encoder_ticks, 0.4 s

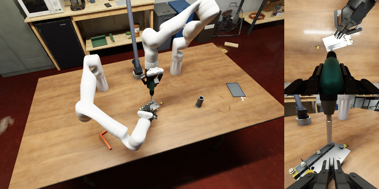R joints -8 93 -74 56 19 94 108, 444 -26 73, -78 47 -41, 52 85 0, 6. L joints 6 38 -68 88 36 78 102, 377 7 252, 1 0 -100, 0 -100 0, 35. Camera 1001 -186 923, -64 13 -76, 26 96 -5
1957,3101,1210,2680,2268,3115,3282,6,2122,2482,1272,3050,2461,2938,3208,35

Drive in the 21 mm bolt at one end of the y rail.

1957,3102,1213,2683,2272,3110,3282,8,2120,2485,1274,3058,2464,2928,3206,26
